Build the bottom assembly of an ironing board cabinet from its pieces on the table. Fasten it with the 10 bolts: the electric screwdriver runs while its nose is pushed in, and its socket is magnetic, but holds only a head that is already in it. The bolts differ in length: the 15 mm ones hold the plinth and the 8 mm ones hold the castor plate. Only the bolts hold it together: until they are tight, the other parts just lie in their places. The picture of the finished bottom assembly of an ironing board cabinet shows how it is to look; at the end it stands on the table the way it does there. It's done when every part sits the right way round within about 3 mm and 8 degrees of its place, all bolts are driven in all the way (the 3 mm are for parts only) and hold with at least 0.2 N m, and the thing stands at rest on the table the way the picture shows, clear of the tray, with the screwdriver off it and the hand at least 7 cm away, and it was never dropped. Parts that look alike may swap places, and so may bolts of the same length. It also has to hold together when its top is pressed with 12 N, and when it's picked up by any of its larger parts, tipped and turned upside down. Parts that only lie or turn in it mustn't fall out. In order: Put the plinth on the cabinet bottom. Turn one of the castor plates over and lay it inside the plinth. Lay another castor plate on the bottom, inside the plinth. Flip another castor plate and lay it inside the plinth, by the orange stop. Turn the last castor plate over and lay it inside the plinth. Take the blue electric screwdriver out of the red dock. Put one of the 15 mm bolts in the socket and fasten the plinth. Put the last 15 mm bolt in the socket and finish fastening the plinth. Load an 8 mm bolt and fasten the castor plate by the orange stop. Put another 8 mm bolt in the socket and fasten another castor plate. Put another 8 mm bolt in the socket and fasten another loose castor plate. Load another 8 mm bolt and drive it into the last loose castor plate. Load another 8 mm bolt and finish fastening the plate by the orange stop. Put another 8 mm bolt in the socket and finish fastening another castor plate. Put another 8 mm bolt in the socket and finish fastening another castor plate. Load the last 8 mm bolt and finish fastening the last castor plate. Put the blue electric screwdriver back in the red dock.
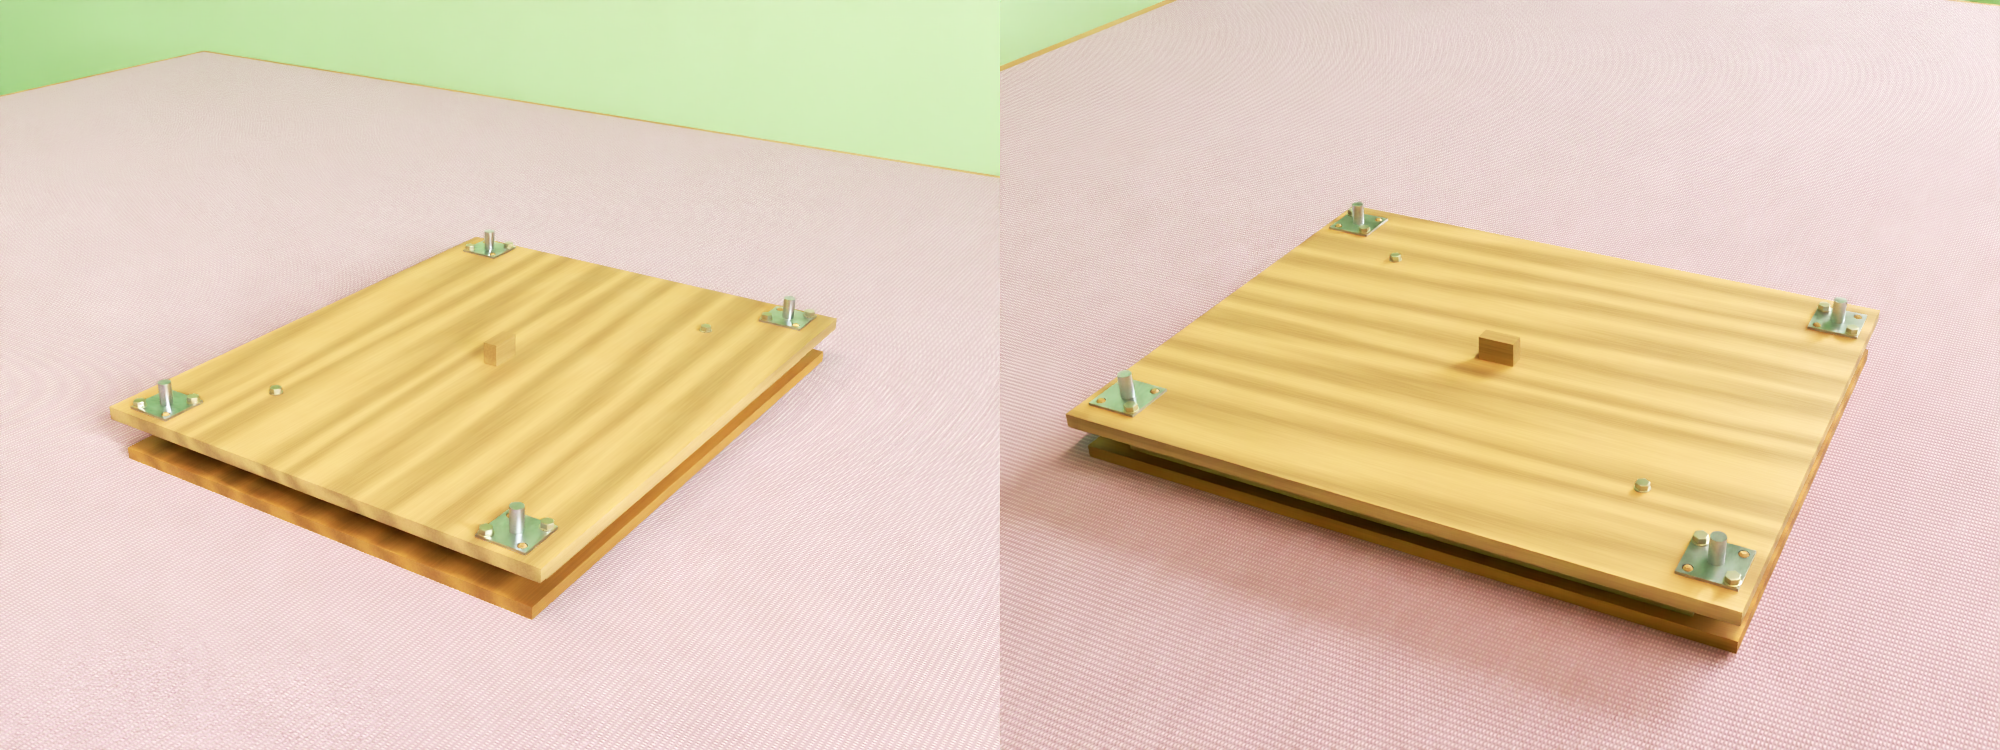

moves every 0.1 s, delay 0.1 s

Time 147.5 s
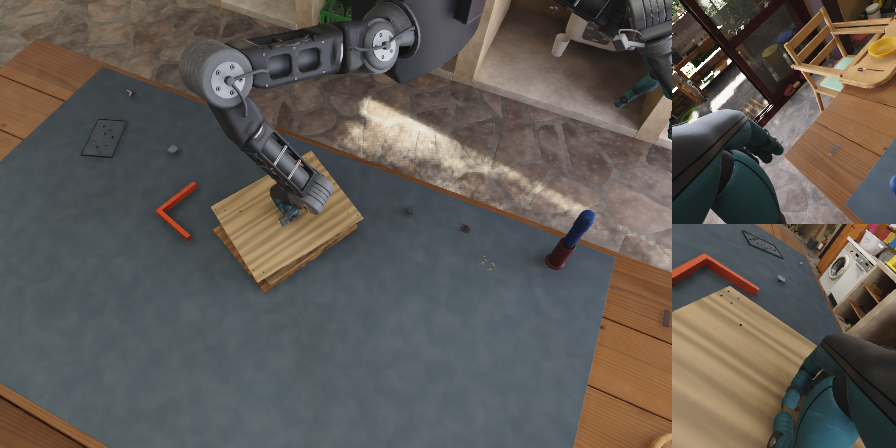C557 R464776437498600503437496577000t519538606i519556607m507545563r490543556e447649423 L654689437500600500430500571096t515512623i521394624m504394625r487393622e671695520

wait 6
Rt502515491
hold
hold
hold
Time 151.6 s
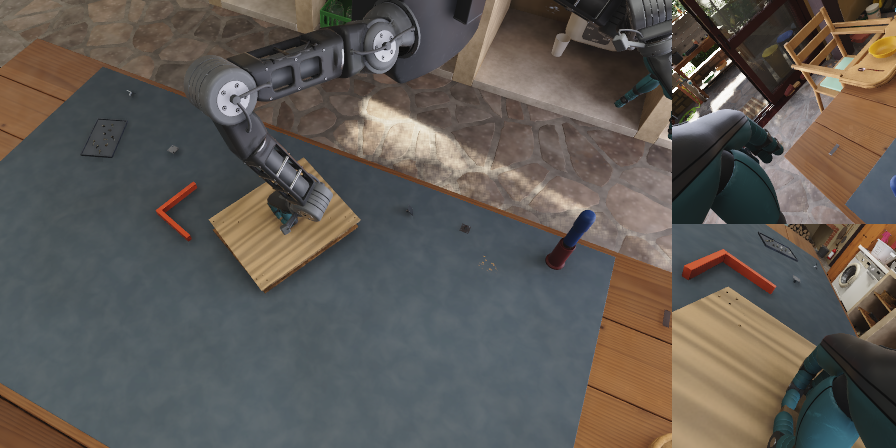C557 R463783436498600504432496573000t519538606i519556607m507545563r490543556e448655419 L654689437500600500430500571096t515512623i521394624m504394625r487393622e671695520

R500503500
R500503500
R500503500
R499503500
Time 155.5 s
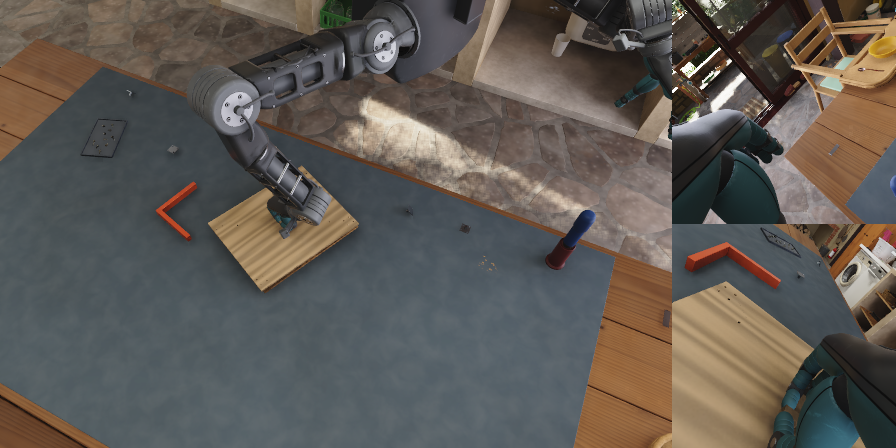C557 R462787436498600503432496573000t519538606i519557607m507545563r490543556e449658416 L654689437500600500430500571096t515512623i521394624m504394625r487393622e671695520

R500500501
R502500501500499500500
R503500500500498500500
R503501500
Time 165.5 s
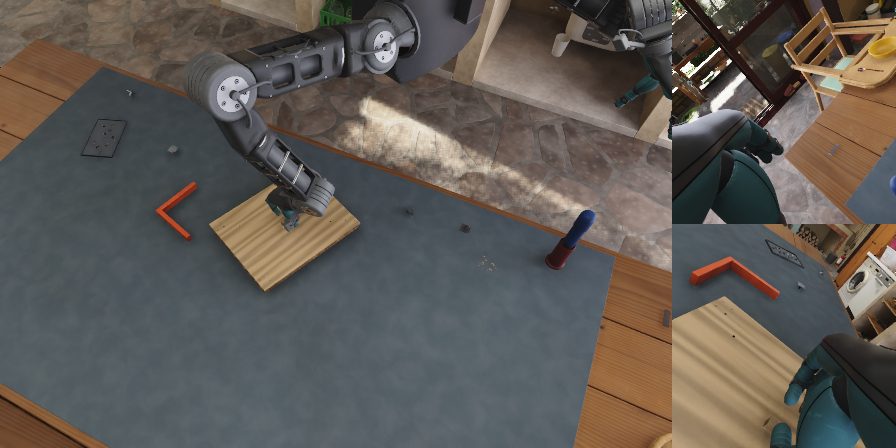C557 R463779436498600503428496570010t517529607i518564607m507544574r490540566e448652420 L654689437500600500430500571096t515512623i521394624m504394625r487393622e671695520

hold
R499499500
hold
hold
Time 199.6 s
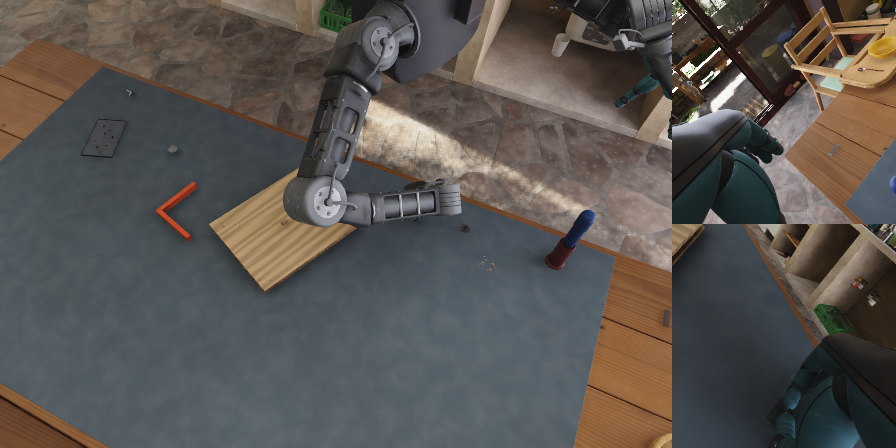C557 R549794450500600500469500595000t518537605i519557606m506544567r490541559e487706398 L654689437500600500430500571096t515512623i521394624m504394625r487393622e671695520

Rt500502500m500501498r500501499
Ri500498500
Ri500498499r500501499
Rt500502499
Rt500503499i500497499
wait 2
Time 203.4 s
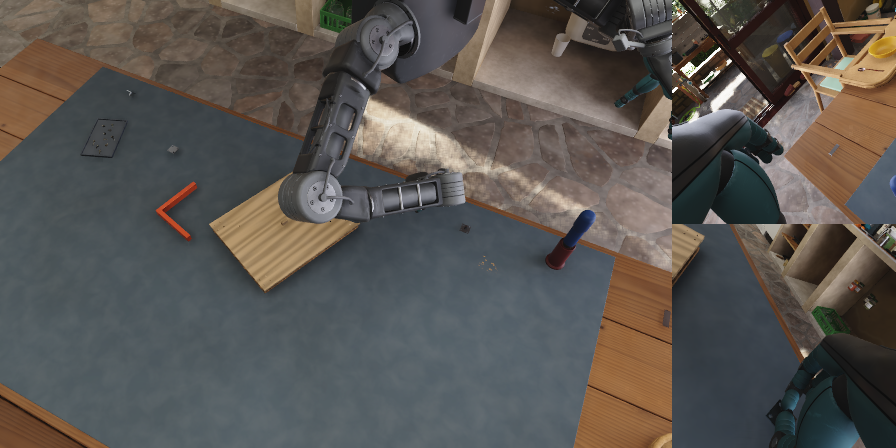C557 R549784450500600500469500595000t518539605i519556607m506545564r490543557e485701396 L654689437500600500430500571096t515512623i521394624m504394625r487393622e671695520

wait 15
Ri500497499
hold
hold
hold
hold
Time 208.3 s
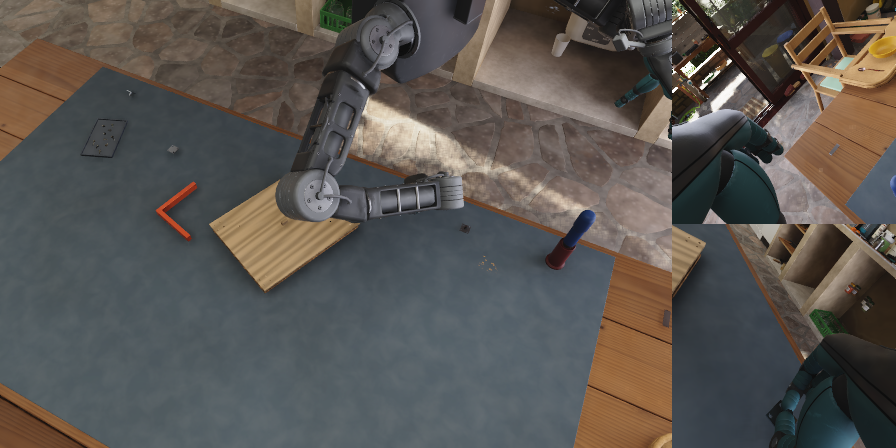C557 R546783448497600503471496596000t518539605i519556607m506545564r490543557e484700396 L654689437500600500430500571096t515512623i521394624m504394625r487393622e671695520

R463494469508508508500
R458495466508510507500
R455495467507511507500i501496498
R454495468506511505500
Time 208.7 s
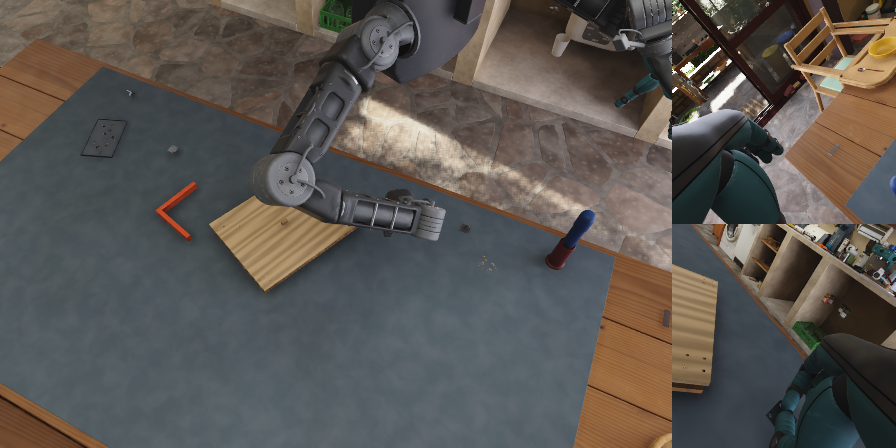C557 R530781435488598515484483597000t518539605i519556607m506545564r490543557e472691398 L654689437500600500430500571096t515512623i521394624m504394625r487393622e671695520

R454496468505511504500
R453497468504512503500t500503499
R454498469503513501500
R453499470502513500500
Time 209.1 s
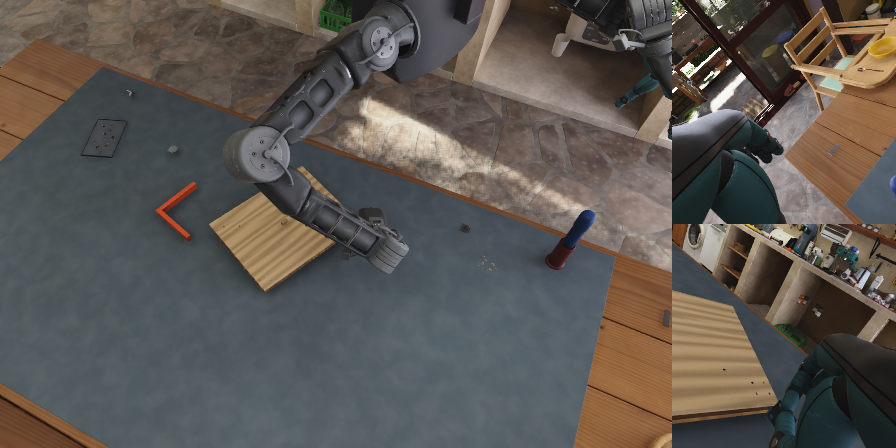C557 R509779421487596525504475597000t518538606i519555607m506545564r490543557e459677405 L654689437500600500430500571096t515512623i521394624m504394625r487393622e671695520

R453500470500513499500
R453500471499514498500i500497498
R453499471497514498500
R452499472495514498500
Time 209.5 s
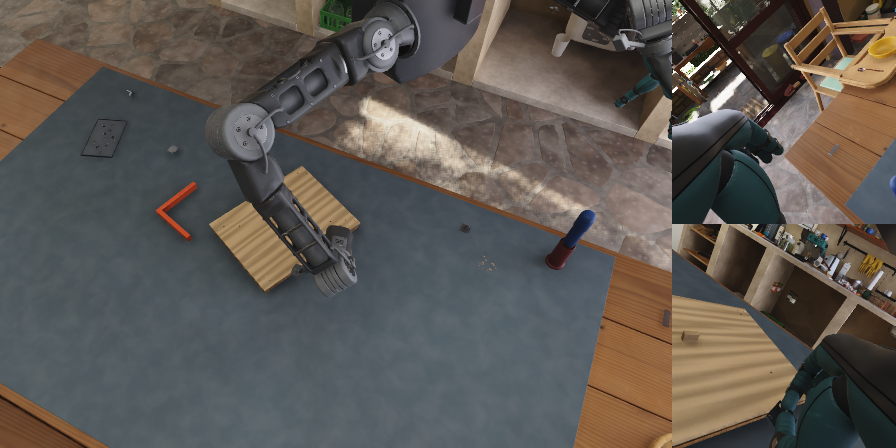C557 R492779410494596527520475595000t518538606i519555607m506545564r490543557e455670409 L654689437500600500430500571096t515512623i521394624m504394625r487393622e671695520

R451500473493515498500e489485513
R451501474491515498500
R453501476490513498500
R457502480490511499500
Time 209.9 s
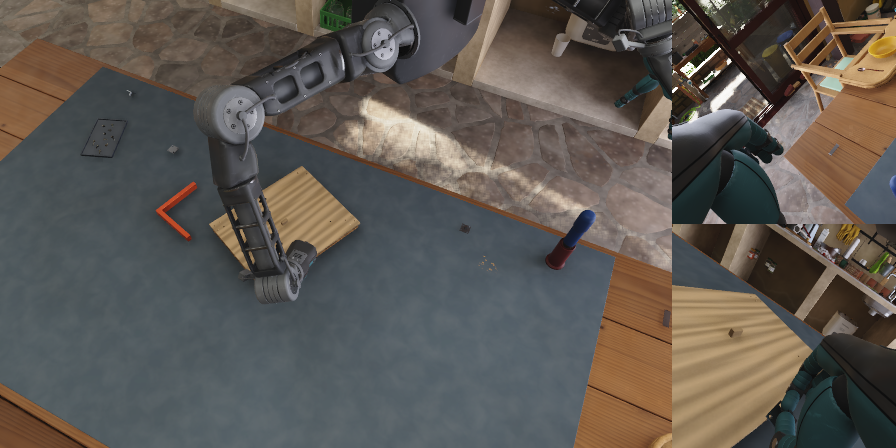C557 R472779399502599517539484590000t518538606i519555607m506545564r490543557e451663413 L654690437500600500430500571096t515512623i521394624m504394625r487393622e671695520

R466503484492509499500
R476502489494505500500
R487501494496503500500
R495501497
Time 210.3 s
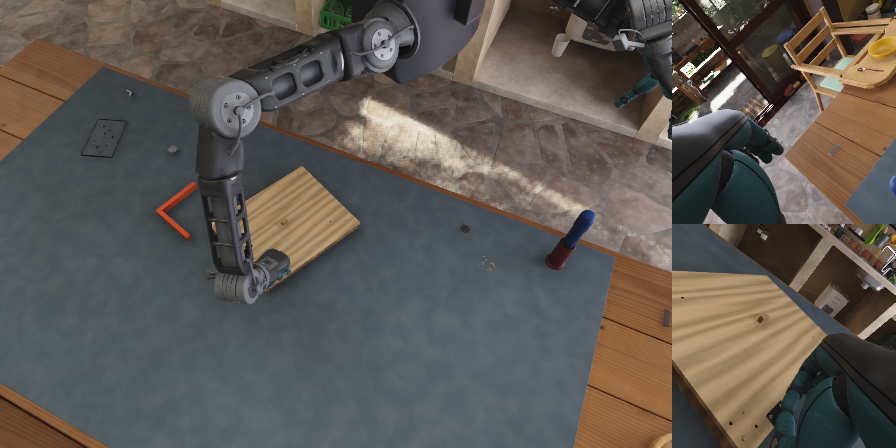C557 R459780393504600506549492587000t518538606i519555607m506545564r490543557e449661416 L654689437500600500430500571096t515512623i521394624m504394625r487393622e671695520

hold
R500500500
hold
hold
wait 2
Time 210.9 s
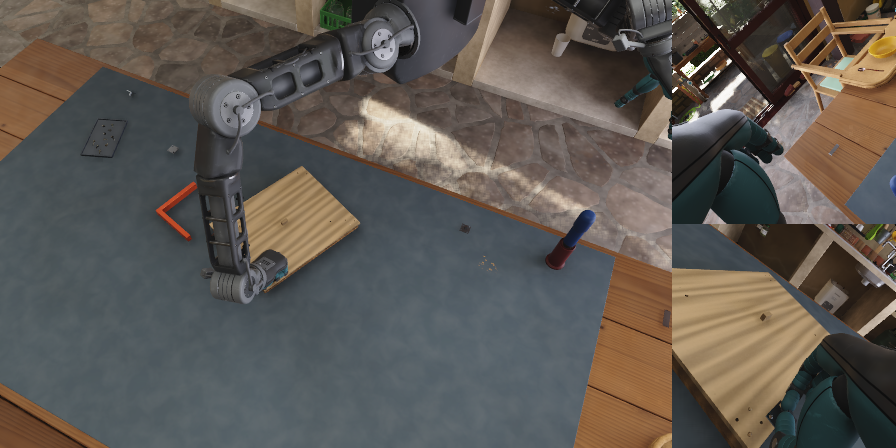C557 R458780392504600505550493587000t518538606i519555607m506545564r490543557e449661416 L654689437500600500430500571096t515512623i521394624m504394625r487393622e671695520

hold
hold
Rt501503499
hold
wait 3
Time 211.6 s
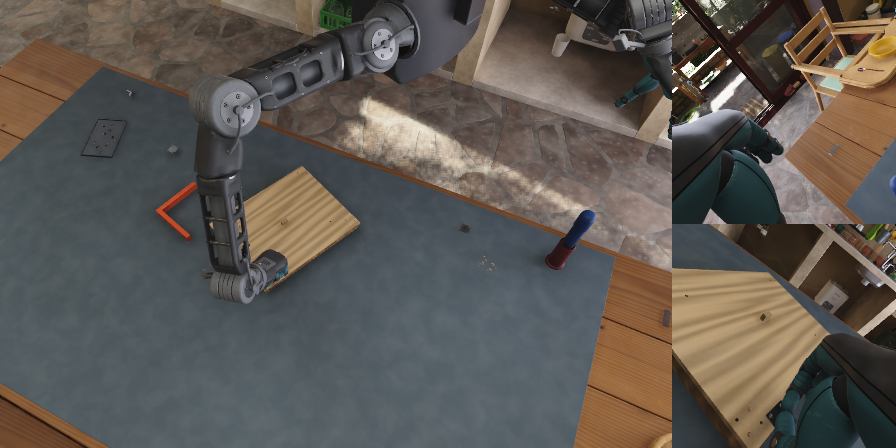C557 R458780392504600505550493587000t518538606i519555607m506545564r490543557e449661416 L654689437500600500430500571096t515512623i521394624m504394625r487393622e671695520

hold
R497503502500500498500
R492507505499500496500
R489510506499500496500
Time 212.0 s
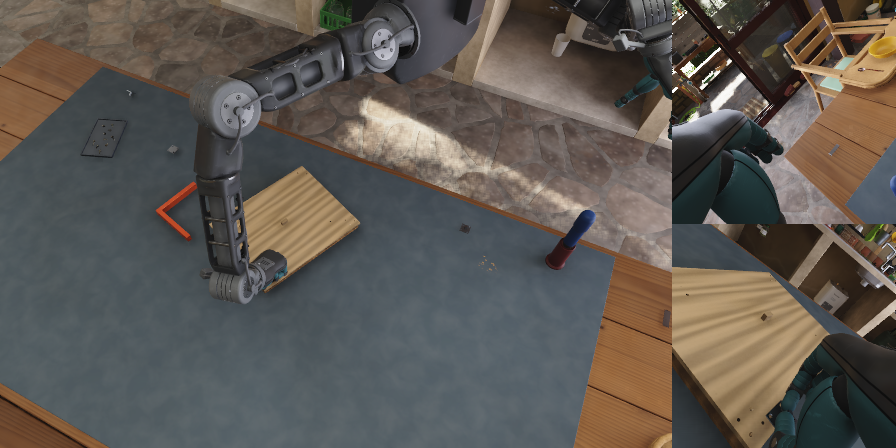C557 R458781393506600505549492587000t518538606i519555607m506545564r490543557e449661416 L654689437500600500430500571096t515512623i521394624m504394625r487393622e671695520

R490511505499499497500
R493510502499499498500
R496508501
R498505501
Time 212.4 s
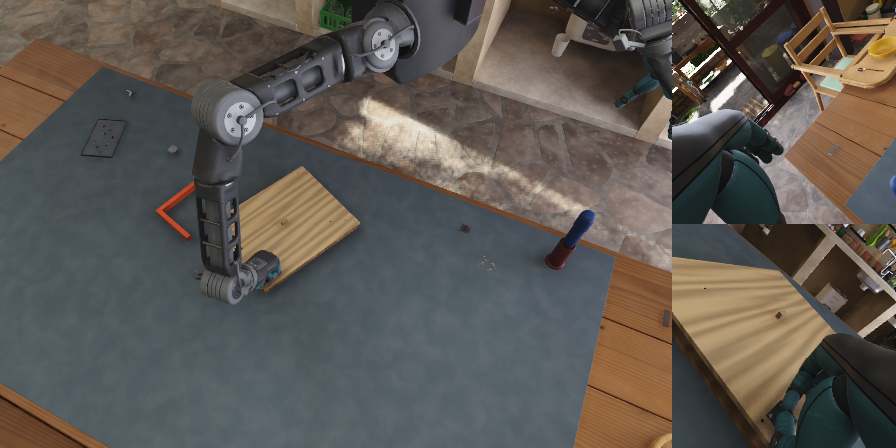C557 R454785394510599504548492587000t518538606i519555607m506545564r490543557e450664414 L654689437500600500430500571096t515512623i521394624m504394625r487393622e671695520

hold
R500501500
hold
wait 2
R500501500
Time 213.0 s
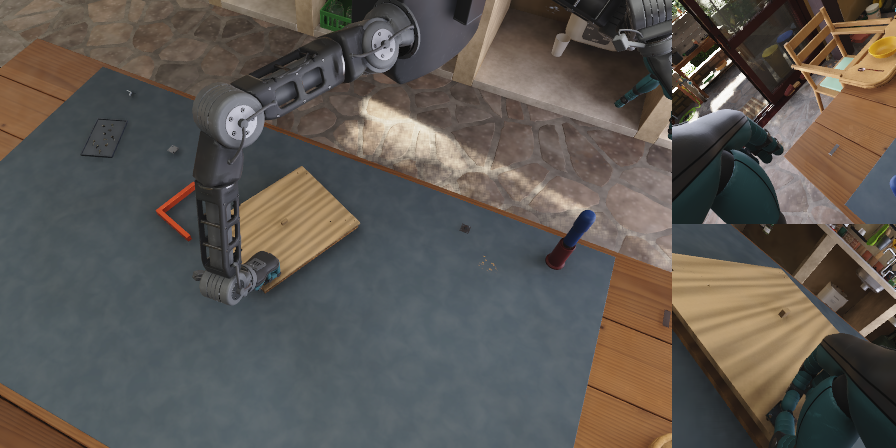C557 R454786394510599504548492587000t518538606i519555607m506545564r490543557e450665414 L654689437500600500430500571096t515512623i521394624m504394625r487393622e671695520

R500502500
R501503500
R501503501
R501503501
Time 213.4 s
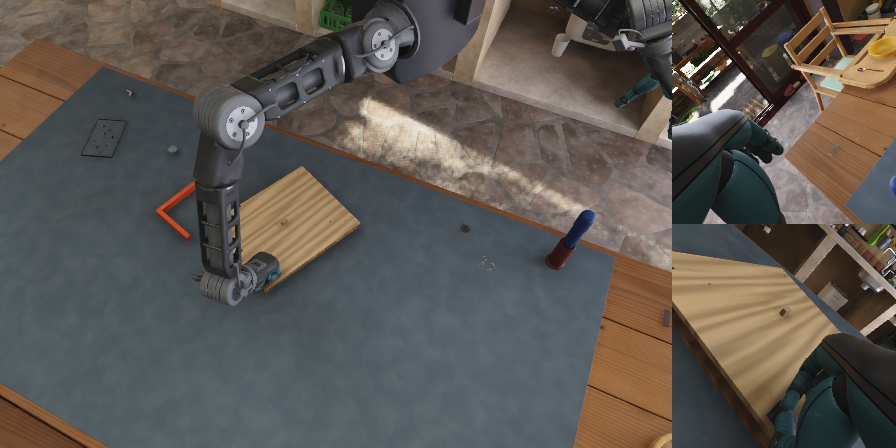C557 R454787394510599503549492587000t518538606i519555607m506545564r490543557e451665414 L654689437500600500430500571096t515512623i521394624m504394625r487393622e671695520

R500500501i500497499
hold
Rt500504498
hold
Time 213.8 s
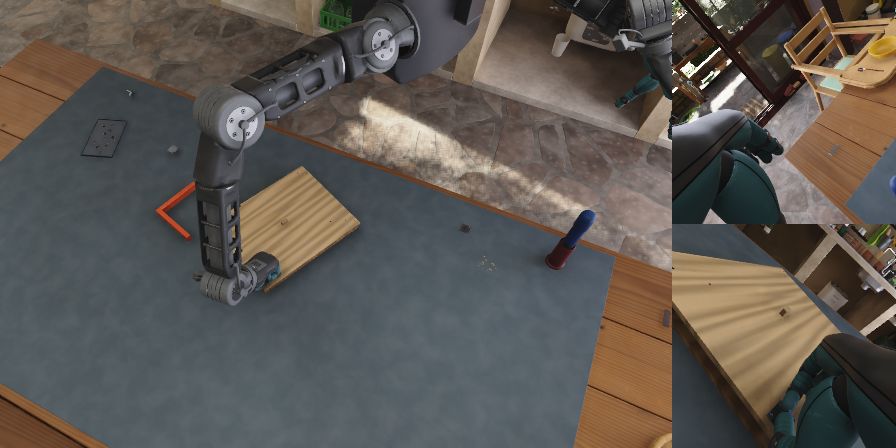C557 R454787394510599503548492587000t518538606i519555607m506544564r490543557e451665414 L654689437500600500430500571096t515512623i521394624m504394625r487393622e671695520

hold
hold
hold
hold
hold
Ri500498499
hold
hold
hold
hold
hold
hold
R501501500
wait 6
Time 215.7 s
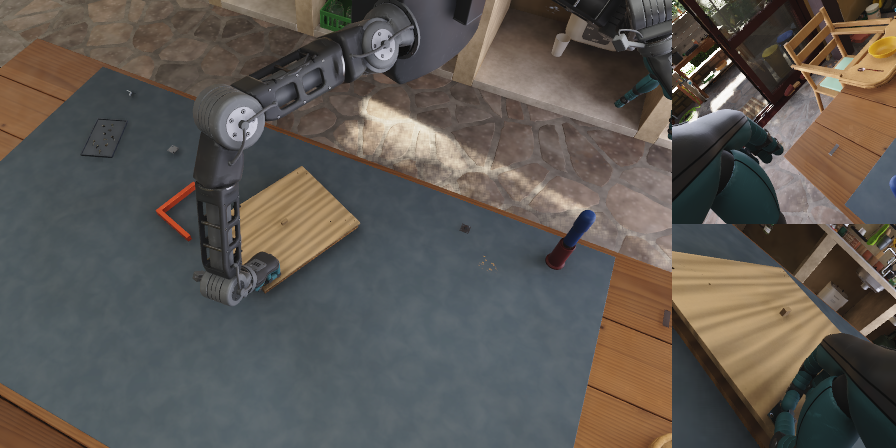C557 R454787394510599503548492587000t518538606i519555607m506544564r490543557e451665414 L654689437500600500430500571096t515512623i521394624m504394625r487393622e671695520

hold
hold
Rt500502499i500499500
Rt501500500i500499500
Rt500498500i500502500
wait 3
Rt500494501i499505500m500499503r500499503
Rt500492501i499506500m500500506r500499505
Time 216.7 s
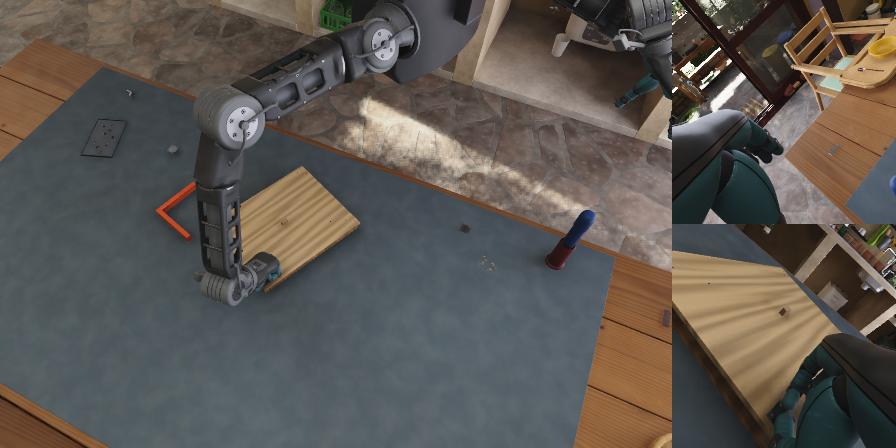C557 R454787394510599503548492587000t518536606i519557607m506544564r490543557e451665414 L654689437500600500430500571096t515512623i521394624m504394625r487393622e671695520

Rt499494501m500499507r500498506
Rt500498500m500500503r500499505
R500498500t500501500m500500502r500499504e502497498
R500493500t500501500m500500502
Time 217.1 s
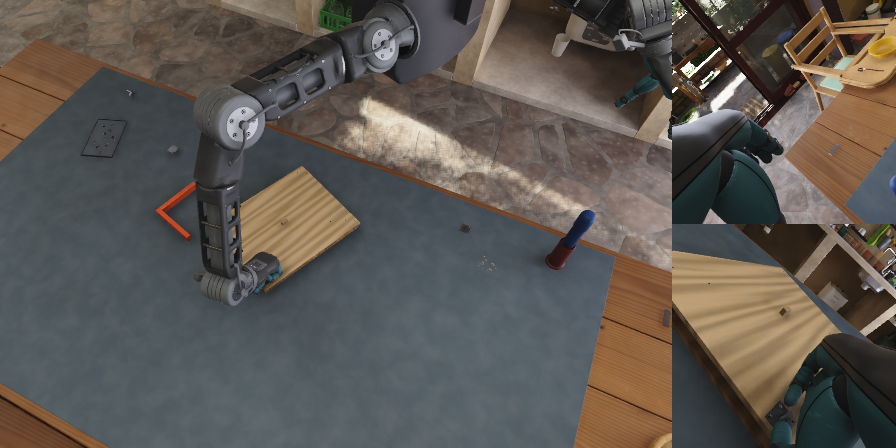C557 R454787394510599504548492587008t518530607i518563607m506543571r490540564e451665414 L654689437500600500430500571096t515512623i521394624m504394625r487393622e671695520

R503489499499500501500
R507488497498500504500m500500502
R509489496498500506500m500500502
R509491495499500506500
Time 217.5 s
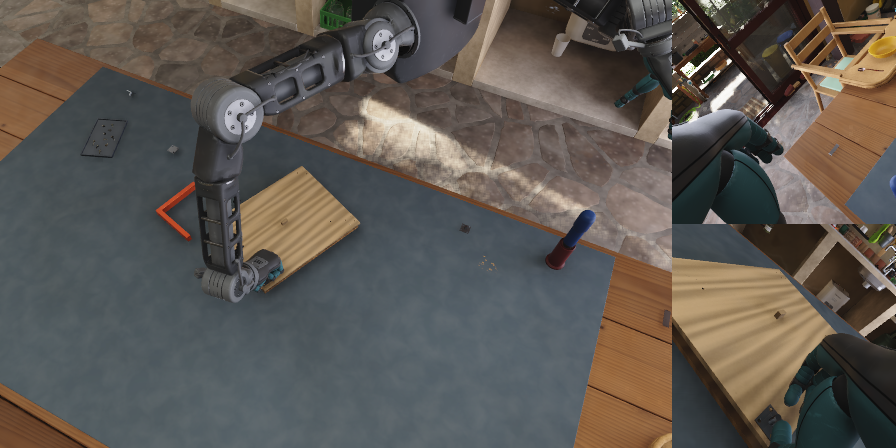C557 R455783394508600502549494587008t518530607i518563607m506543573r490540566e450661415 L654690437500600500430500571096t515512623i521394624m504394625r487393622e671695520

R506494496499500505500
hold
hold
hold
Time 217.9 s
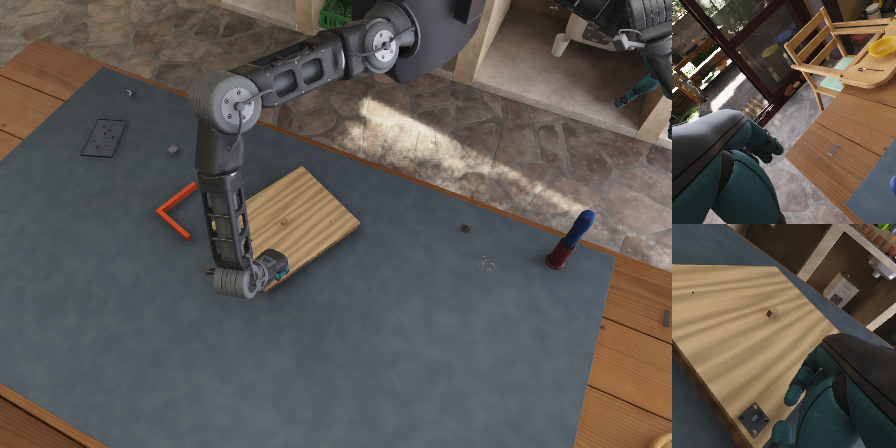C557 R458781392501600501549499587007t518531607i518563607m506543574r490540566e450658416 L654689437500600500430500571096t515512623i521394624m504394625r487393622e671695520

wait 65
R501500500
R509501502502500500500
R519501504504500500500
R532502507505500500500
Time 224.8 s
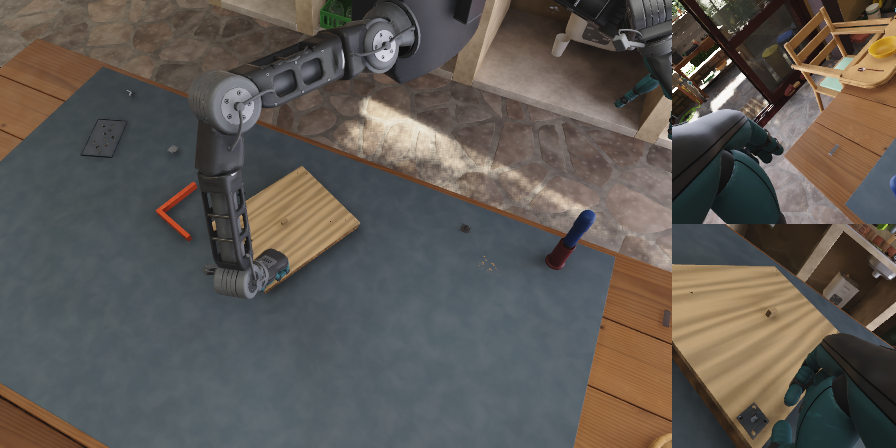C557 R459781393501600502549498587007t518531607i518563607m506543574r490540566e450658415 L654689437500600500430500571096t515512623i521394624m504394625r487393622e671695520

R541503510507499500500
R548504513508499501500
R550505513507499501500
R551505513506498502500
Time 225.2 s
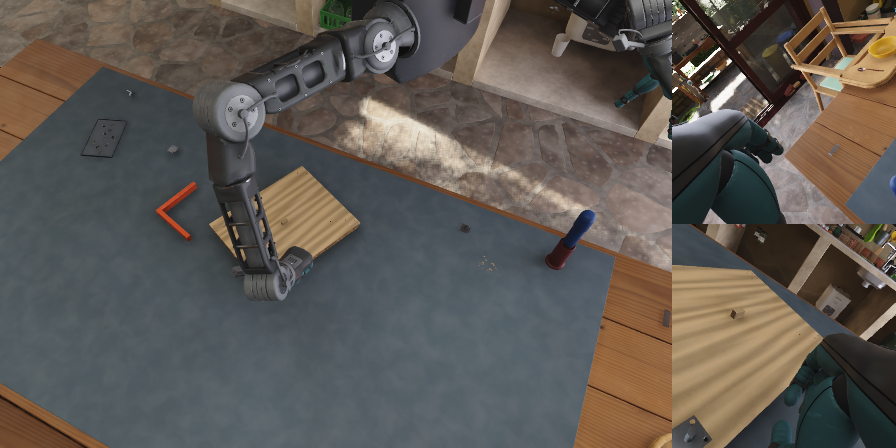C557 R475782397500599511548490587007t518531607i518563607m506543574r490540566e452662413 L654689437500600500430500571096t515512623i521394624m504394625r487393622e671695520

R552505513505498502500
R553505513504498502500
R553506514503498502500
R552505516502498502500
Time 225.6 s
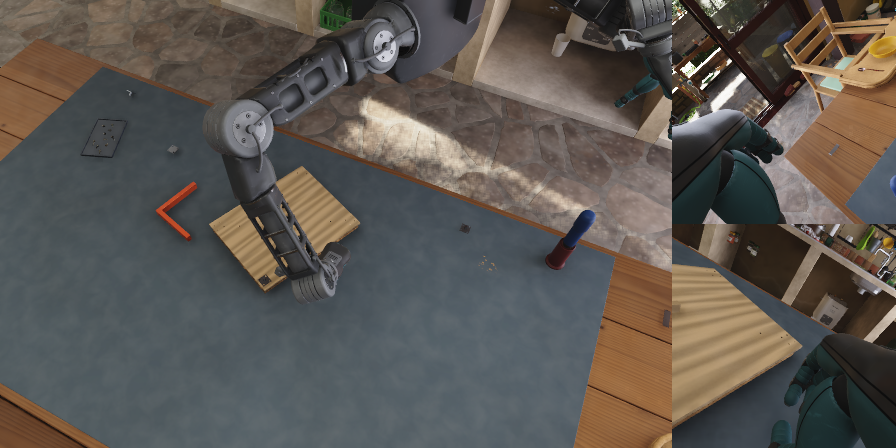C557 R496784402497598518546485588007t518531607i518563607m506543574r490540566e455669409 L654689437500600500430500571096t515512623i521394624m504394625r487393622e671695520

R552504518501498502500
R551504518
R551504517499499501500
R551503516499499501500
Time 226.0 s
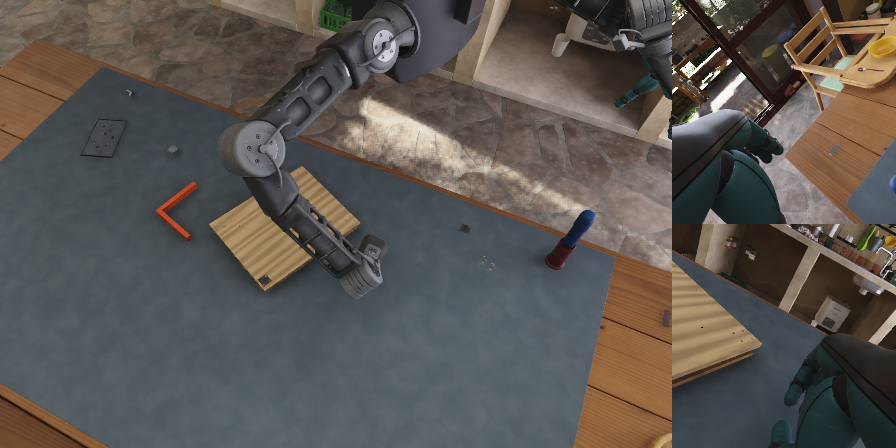C557 R517786410493598520544485589007t518531607i518563607m506543574r490540566e460678404 L654689437500600500430500571096t515512623i521394624m504394625r487393622e671695520

R551503515498500501500
R550503516497500501500
R549502518496500500500
R549501519496500499500e524520491
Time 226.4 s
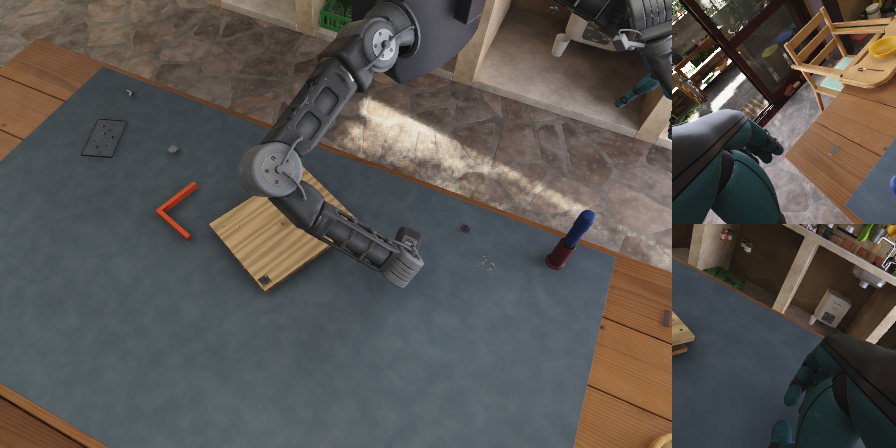C557 R538787416491598517543488589007t518531607i518563607m506543574r490540566e468688401 L654689437500600500430500571096t515512623i521394624m504394625r487393622e671695520

R549500519496501499500
R550500520496501498500
R550500521495502497500
R548501520494502497500
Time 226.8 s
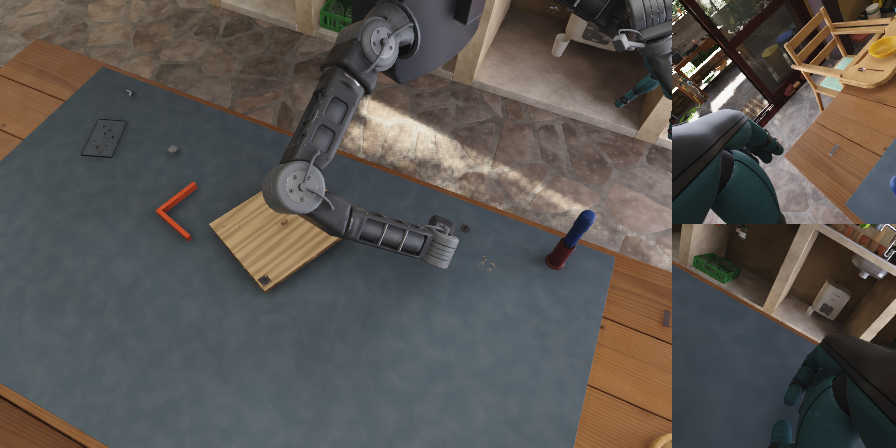C557 R559788424492599512544493590007t518531607i518563607m506543574r490540566e479697397 L654689437500600500430500571096t515512623i521394624m504394625r487393622e671695520

R547501520494503496500
R543501519495503496500
R538500517496503496500
R528499512497502497500e520507498
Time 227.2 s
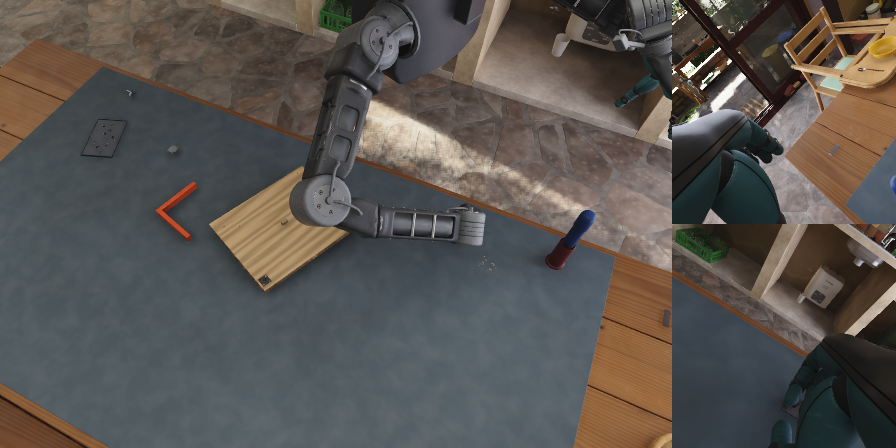C557 R579788431497600504547498588007t518531607i518563607m506543574r490540566e491705396 L654689437500600500430500571096t515512623i521394624m504394625r487393622e671695520

R518499507498501498500
R509500502
hold
hold
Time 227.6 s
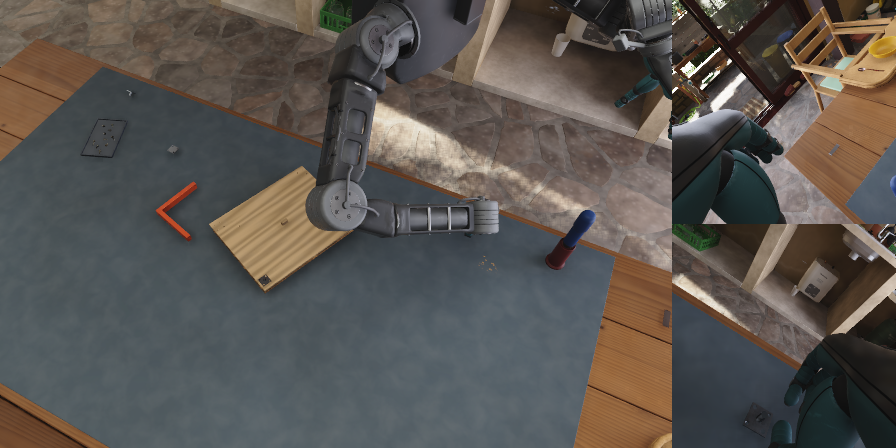C557 R587788435499600501548500587007t518531607i518563607m506543574r490540566e498708395 L654689437500600500430500571096t515512623i521394624m504394625r487393622e671695520

hold
hold
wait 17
R496504502
R492509504
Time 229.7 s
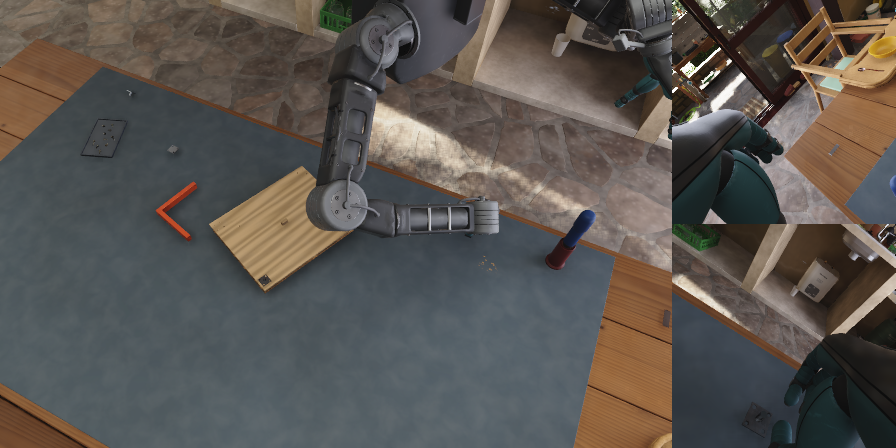C557 R587788435500600501548500587007t518531607i518563607m506543574r490540566e498708395 L654689437500600500430500571096t515512623i521394624m504394625r487393622e671695520

R491511504
R495510502500500499500
R498509501
R499509501
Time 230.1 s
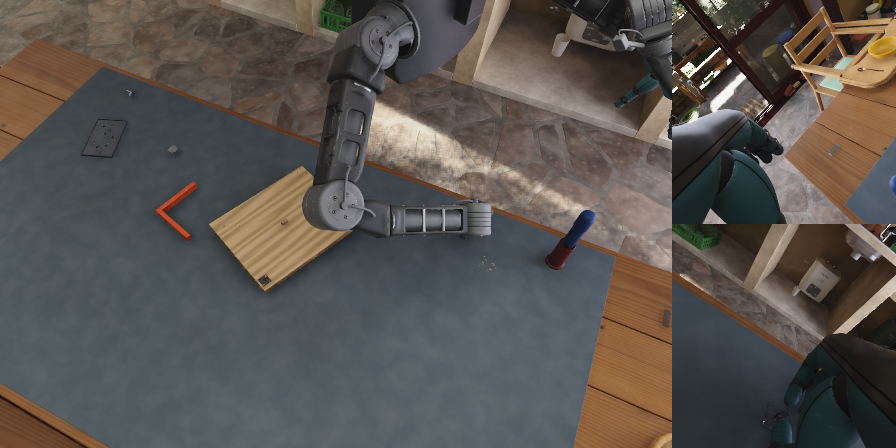C557 R585792436500600501549499587007t518531607i518563607m506543574r490540566e496708396 L654689437500600500430500571096t515512623i521394624m504394625r487393622e671695520

R499506501
hold
Rt500503500i500497500
Rt500502500i500499500
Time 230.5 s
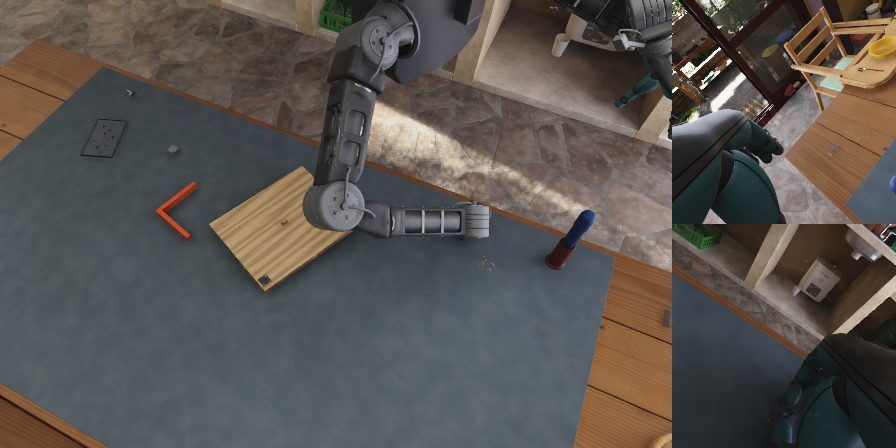C557 R584794436500600501548499587007t518531606i518563607m506543574r490540566e496709397 L654689437500600500430500571096t515512623i521394624m504394625r487393622e671695520

Rt500503499i500497499m500500497r500500498
Rr500500497
Rt500502499i500497499m500500497r500500497
Rt500502499i500498499m500500497r500500497
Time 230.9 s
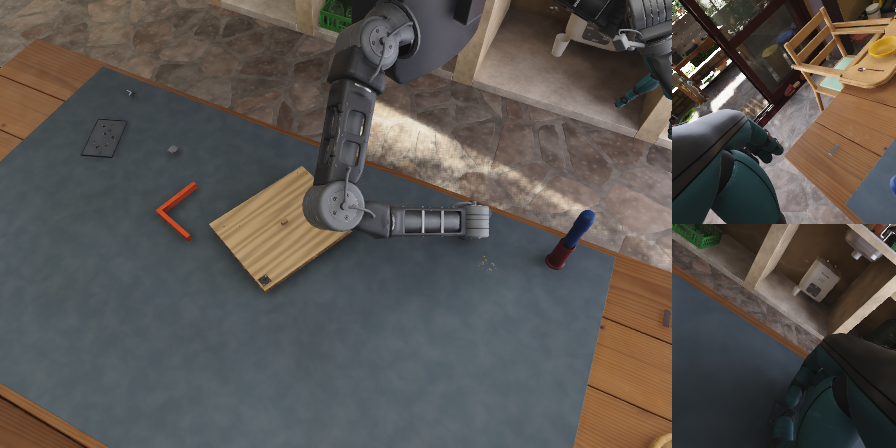C557 R584794436500600501549499587003t518534605i518561607m506543571r490540563e496709397 L654689437500600500430500571096t515512623i521394624m504394625r487393622e671695520

Ri500498500m500500497r500500497
Rt500502500i500498500m500500497r500500497
Ri500498500m500500497r500501497
Rt500502500
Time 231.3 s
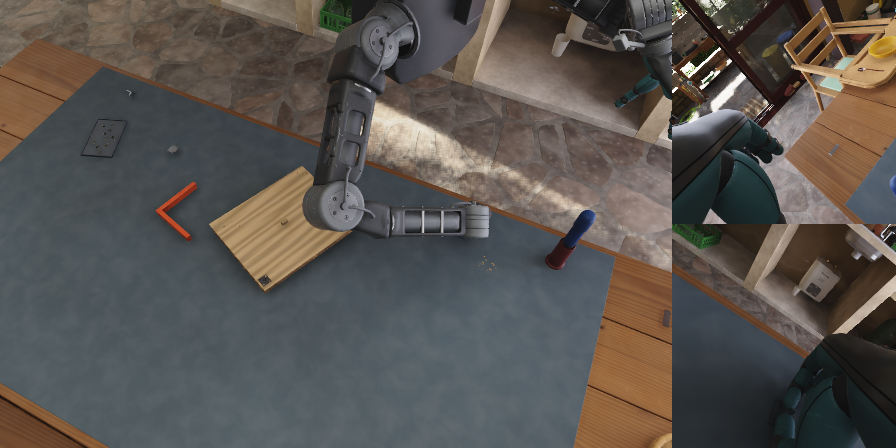C557 R584794436500600501549499587000t518536605i518558606m506543567r490540560e496709397 L654689437500600500430500571096t515512623i521394624m504394625r487393622e671695520

Ri500498500m500501498
Rt500502500r500501499
Ri500498500m500501499
Rt500502499r500501499
Rt500502499i500498499
